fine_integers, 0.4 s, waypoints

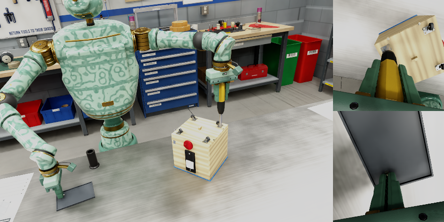R 502 -250 17, 0 0 -100, 100 3 0, 2. L 522 451 317, -1 0 -100, 1 -100 0, 28. Base. Camera 1318 51 730, -87 19 -46, 26 96 -9
50155,-24996,1698,21837,22565,-8,155,52187,45122,31720,31388,83,-101,2771,0,0,0

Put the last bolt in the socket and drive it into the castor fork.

49458,-16842,7247,23320,23201,3976,0,51715,43616,35081,31377,81,-203,0,1,-12,1
